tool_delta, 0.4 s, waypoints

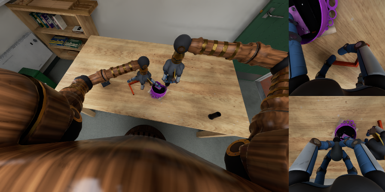R 185 594 419, 1 100 -1, -56 1 83, 30, tips 0 -24 178, 24 -1 178, 1 25 178, -26 0 178. L -8 774 481, 0 100 -1, -18 -1 -98, 15, tips 0 18 163, 145 0 158, 0 -17 163, -146 0 157. Base. Camera 829, 0 90 43, 100 0 0

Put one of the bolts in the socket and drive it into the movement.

R500500502500500500485t499521487i470501481m499471483r530498481 L500500500500500500501t500500500i501500500m500500500r500500500 B500500500
